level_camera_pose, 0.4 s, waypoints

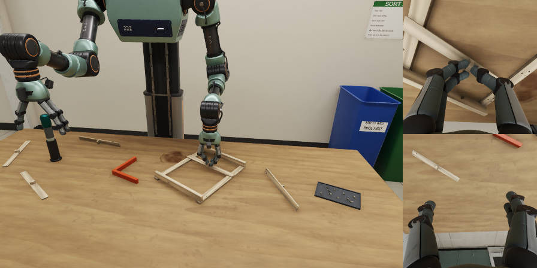R -484 323 718, 0 100 0, 99 0 -13, 126, tips 0 -75 146, 12 74 147, -12 74 147. L 41 575 940, 1 100 1, -99 1 13, 1, tips 0 9 145, 12 -10 146, -12 -8 146. Base. Camera 605, 0 43 90, 100 -1 0
R379581429500600500599500487126t500500500i500500500m500500500 L510644485501600501401501513001t500500500i500500500m500500500 B500500500

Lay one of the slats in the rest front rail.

R379581430500600500599500487125t500505500i500495500m500495500 L510644485501600501401501513017t500510501i500493500m500492500
